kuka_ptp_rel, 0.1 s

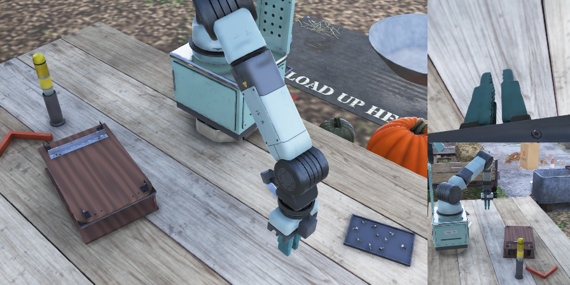R joints -40 62 26 84 -35 43 -3, 307 434 81, -1 -1 -100, -99 11 0, 13. Camera 835 708 871, -56 -51 -66, -67 75 -1

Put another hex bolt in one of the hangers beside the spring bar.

PTP_REL {A1 -2.55, A2 1.25, A3 0.08, A4 -2.52, A5 0.39, A6 1.29, A7 1.09}
